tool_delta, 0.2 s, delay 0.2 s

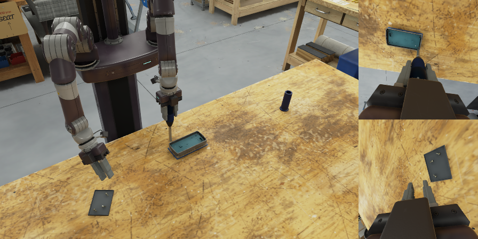R -280 892 726, 41 83 -37, -87 48 11, 26. L -44 799 971, 0 100 0, -85 0 -53, 37. Base. Camera 1767, 0 65 76, 100 0 0

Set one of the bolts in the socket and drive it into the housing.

R513528498482508528500 L500500499500500500490 B500500500
